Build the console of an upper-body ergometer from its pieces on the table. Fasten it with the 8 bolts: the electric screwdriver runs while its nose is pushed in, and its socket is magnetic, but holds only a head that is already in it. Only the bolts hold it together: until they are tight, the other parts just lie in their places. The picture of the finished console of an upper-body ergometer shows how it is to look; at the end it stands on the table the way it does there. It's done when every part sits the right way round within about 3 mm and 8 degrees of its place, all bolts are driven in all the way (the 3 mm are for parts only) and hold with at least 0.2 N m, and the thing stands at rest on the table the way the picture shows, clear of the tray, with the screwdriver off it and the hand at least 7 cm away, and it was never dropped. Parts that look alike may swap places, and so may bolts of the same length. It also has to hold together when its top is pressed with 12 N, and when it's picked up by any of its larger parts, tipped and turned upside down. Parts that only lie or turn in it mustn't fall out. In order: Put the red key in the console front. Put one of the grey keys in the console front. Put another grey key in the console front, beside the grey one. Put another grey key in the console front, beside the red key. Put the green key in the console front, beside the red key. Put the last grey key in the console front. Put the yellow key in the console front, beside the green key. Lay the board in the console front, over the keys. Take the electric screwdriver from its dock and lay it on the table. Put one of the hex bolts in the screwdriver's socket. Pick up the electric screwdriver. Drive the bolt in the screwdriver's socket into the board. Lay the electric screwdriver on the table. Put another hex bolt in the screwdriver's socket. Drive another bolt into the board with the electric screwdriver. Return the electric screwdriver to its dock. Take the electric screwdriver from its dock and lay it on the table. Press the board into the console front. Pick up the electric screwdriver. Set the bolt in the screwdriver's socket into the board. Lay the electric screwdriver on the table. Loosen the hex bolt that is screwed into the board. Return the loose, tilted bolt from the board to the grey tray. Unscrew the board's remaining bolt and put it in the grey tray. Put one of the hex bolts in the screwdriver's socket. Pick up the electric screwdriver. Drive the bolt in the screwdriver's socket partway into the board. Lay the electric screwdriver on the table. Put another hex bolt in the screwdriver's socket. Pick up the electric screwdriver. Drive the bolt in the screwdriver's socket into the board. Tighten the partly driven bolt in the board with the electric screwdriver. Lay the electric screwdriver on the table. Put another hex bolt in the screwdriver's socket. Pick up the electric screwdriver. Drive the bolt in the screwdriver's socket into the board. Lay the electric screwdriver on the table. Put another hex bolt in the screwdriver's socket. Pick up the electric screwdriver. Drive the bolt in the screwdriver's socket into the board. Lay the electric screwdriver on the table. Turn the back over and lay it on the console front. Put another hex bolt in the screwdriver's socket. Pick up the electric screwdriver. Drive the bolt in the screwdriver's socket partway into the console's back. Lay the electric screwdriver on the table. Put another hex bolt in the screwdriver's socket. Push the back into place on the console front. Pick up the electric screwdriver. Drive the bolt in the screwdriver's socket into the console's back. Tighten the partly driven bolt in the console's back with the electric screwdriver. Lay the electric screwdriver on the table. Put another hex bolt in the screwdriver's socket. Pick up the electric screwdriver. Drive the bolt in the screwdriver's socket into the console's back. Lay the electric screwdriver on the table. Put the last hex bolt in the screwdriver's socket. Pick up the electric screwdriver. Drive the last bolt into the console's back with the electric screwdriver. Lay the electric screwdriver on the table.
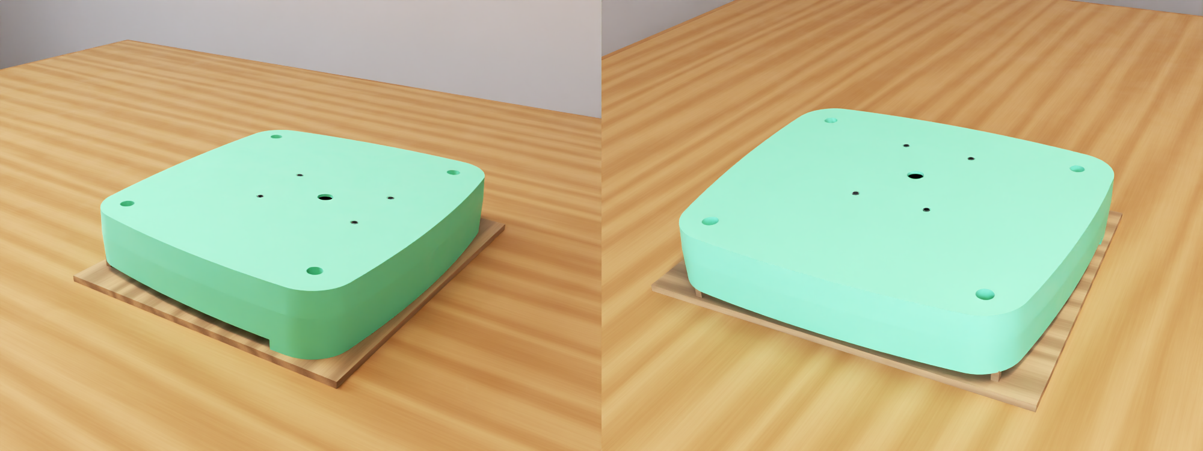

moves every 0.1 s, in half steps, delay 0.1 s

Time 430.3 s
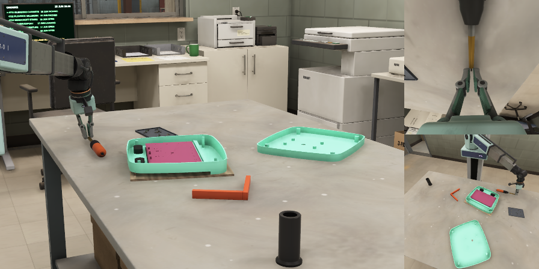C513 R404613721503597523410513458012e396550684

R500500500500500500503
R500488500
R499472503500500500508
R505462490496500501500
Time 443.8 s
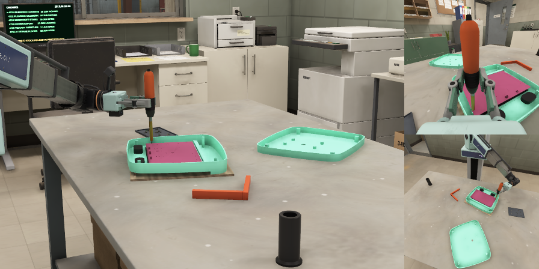C513 R460578685595498470470499405030e398571679

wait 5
R498498501
R499496503
R498496505
hold
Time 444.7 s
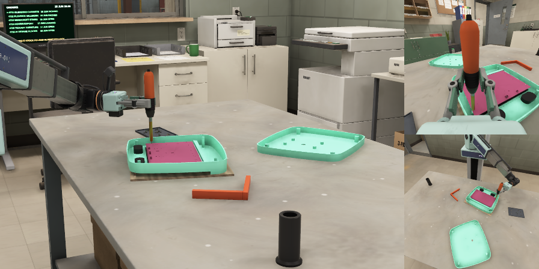C513 R460578685595498470470498405030e398571679

hold
R500498500
R502500499
R500502500
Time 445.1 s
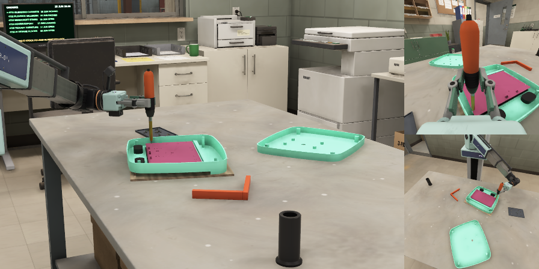C513 R460578685595498470470498405030e398571679

hold
R500504500
hold
hold
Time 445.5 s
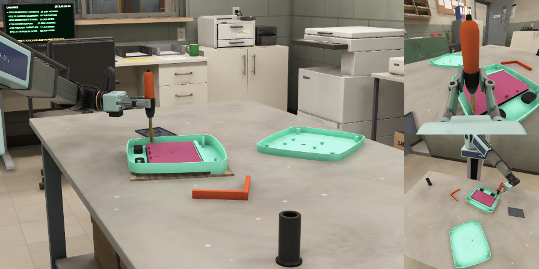C513 R460578685595498470470498405030e398571679

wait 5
R500500500
R500504500
R498506501
R498508501
R500510500
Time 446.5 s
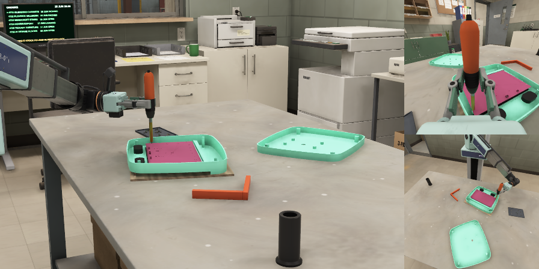C513 R460578685595498470470499405030e398572679

R500508500
hold
R500504500
hold
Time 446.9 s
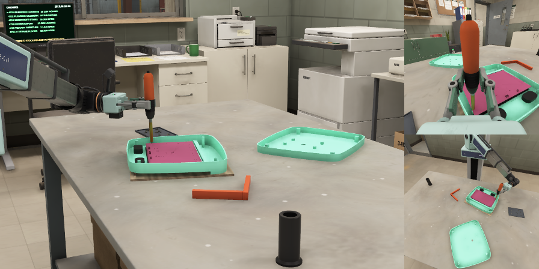C513 R460579685595498470470499405030e398572679

R500506500
hold
hold
hold
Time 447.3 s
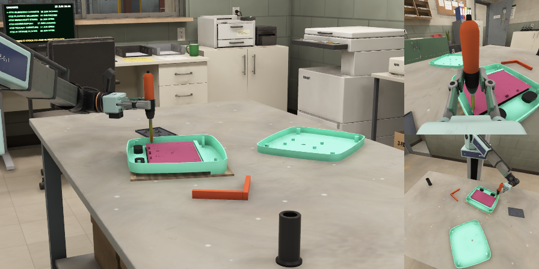C513 R460579685595498470470499405030e398572679

hold
hold
R500508500
hold
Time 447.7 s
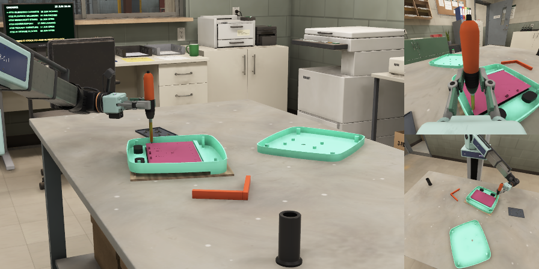C513 R460579685595498470470499405030e398572679

hold
R501506502
hold
hold
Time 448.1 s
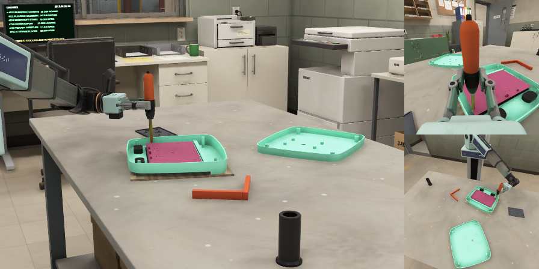C513 R460579685595497470470499405030e398573679

hold
hold
hold
hold
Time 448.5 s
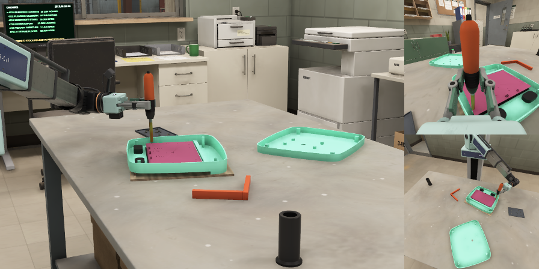C513 R460579685595497470470499405030e398573679

hold
hold
hold
hold
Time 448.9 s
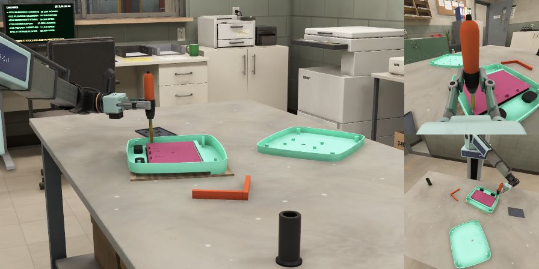C513 R460579685595497470470499405030e398573679

hold
hold
hold
R500508500
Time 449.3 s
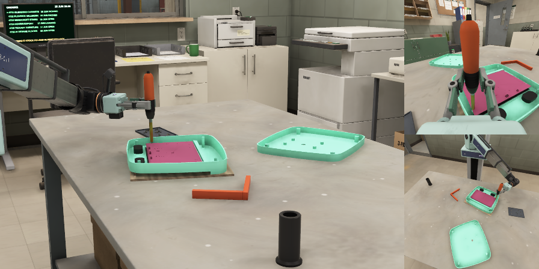C513 R460579685595497470470499405030e398573679

hold
R500506500
hold
hold
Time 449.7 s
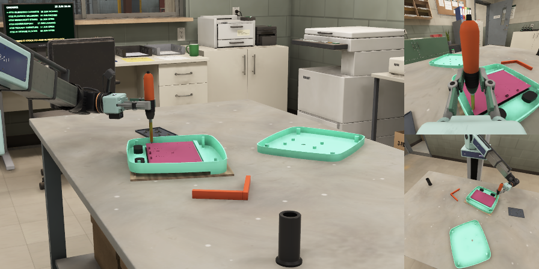C513 R460579685595497470470499405030e398573679

R501508502
hold
hold
R500506500
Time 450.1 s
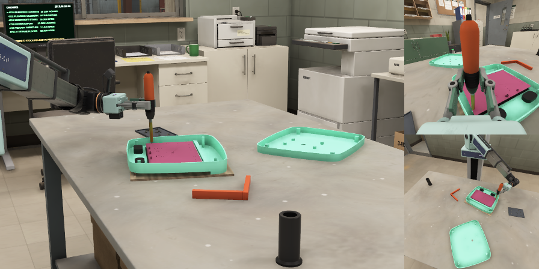C513 R460579685595497470470499405030e398573679

hold
hold
hold
R501508502
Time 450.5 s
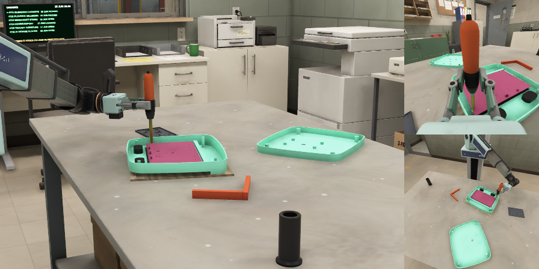C513 R460579685595497470470499405030e398573679

hold
hold
R500506500
hold
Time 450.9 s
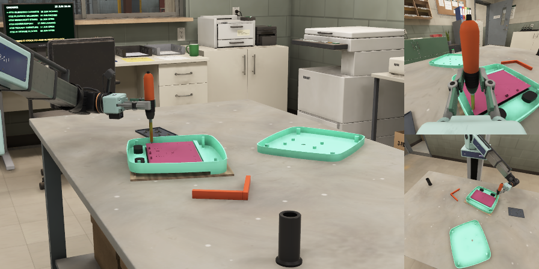C513 R460579685595497470470499405030e398573679

hold
hold
hold
hold
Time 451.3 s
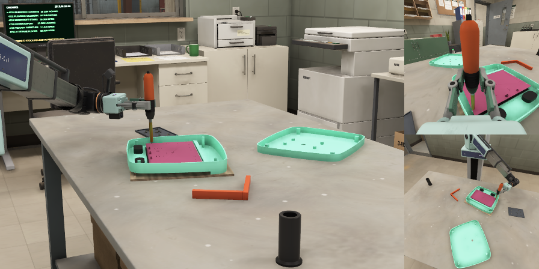C513 R460579685595497470470499405030e398573679

hold
R501508502
hold
R501506502
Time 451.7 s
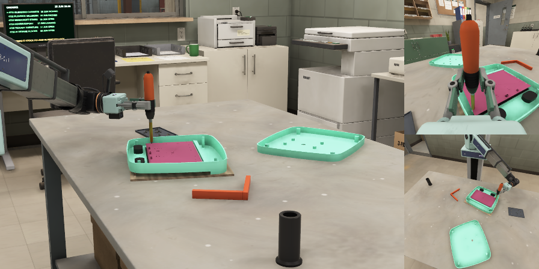C513 R460579685595497470470499405030e398573679

hold
hold
R500508500
hold
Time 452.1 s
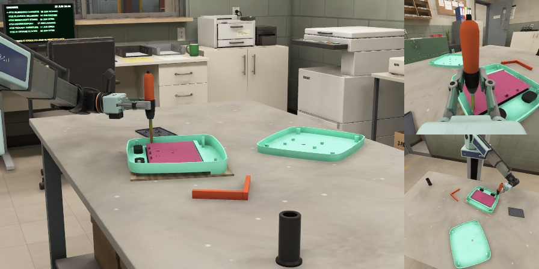C513 R460579685595497470470498405030e398573679

hold
R501506502
hold
hold
